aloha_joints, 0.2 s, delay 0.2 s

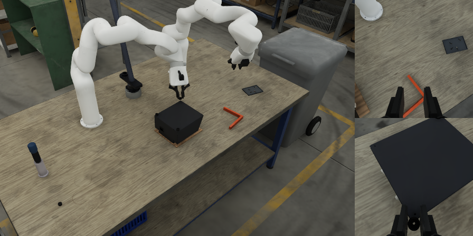R joints 74 18 -3 113 -43 66 124, 345 88 154, 56 -32 -77, -49 -87 0, 16. L joints 24 23 -23 72 -6 113 149, 522 328 330, -42 26 -87, 51 86 1, 26. Camera 1377 -847 1172, -57 50 -65, 66 75 1
[0.425, 0.403, -0.407, 1.254, -0.113, 1.968, 2.597, 0.30, 1.291, 0.306, -0.054, 1.965, -0.745, 1.153, 2.171, 0.18]

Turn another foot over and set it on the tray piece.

[0.425, 0.402, -0.407, 1.255, -0.112, 1.965, 2.597, 0.30, 1.274, 0.304, -0.063, 1.994, -0.760, 1.119, 2.173, 0.12]
